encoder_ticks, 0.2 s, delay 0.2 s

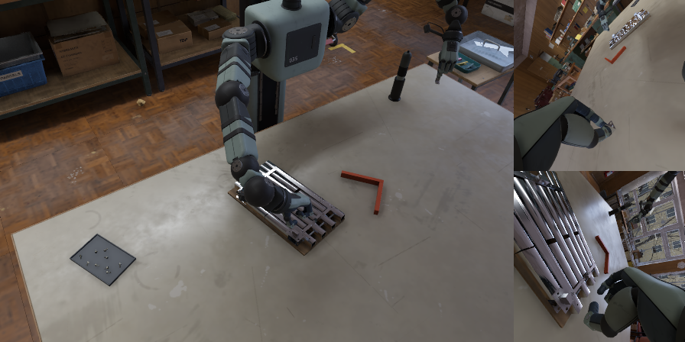R joints 98 39 35 32 -16 -81 -119, 613 -363 88, 31 12 -94, -18 98 6, 8, tips 14 25 91, 15 54 92, 6 36 63, -9 34 55. L joints 160 31 -48 107 -46 -35 -71, 403 416 159, 5 -5 -100, -70 71 -6, 0, tips 14 -35 104, 14 -44 104, 6 -38 53, -8 -36 47. Torso joints 630. Base. Camera 1092 -822 939, -58 39 -71, 55 84 1
3160,2488,2449,2409,1866,1127,693,8,14,25,91,15,54,92,6,36,63,-9,34,55,3871,2400,1501,3260,1523,1645,1237,0,14,-35,104,14,-44,104,6,-38,53,-8,-36,47,630,0,0,2048

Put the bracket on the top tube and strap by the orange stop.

3153,2489,2455,2400,1868,1121,689,8,14,24,91,15,54,92,6,36,62,-9,34,55,3872,2394,1502,3265,1525,1649,1238,0,16,-46,99,16,-34,100,6,-38,52,-8,-36,47,630,0,-47,2047
